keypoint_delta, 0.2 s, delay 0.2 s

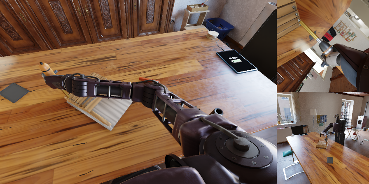R -364 381 388, -46 7 88, -86 19 -47, 0, tips 16 58 95, 17 62 105, 4 35 103, -10 47 101, -23 57 92. Base. Head -24 53. Camera 578, 0 80 60, 100 0 0

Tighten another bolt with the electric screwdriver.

R501504500499501500499501500t505525477i500485497m500494497r500500500l501500500 B500500500
